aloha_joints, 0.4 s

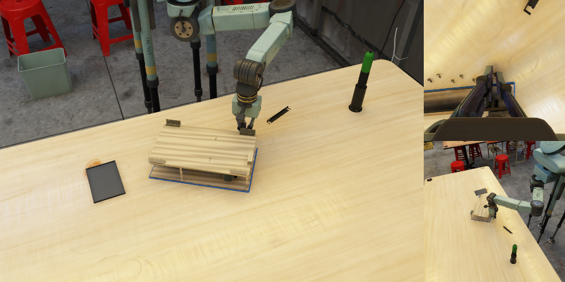R joints -63 100 89 111 80 87 -10, 685 52 792, 0 0 -100, 62 78 0, 6. Torso joints 568. Base. Camera 1618 -373 1713, -70 23 -68, 34 94 -3
[-1.092, 1.745, 1.555, 1.942, 1.404, 1.524, -0.172, 0.05, 0.568, 0.000, 0.000, 0.000]

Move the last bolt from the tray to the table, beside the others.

[-1.087, 1.728, 1.582, 1.944, 1.429, 1.504, -0.176, 0.00, 0.568, 0.000, 0.000, 0.000]
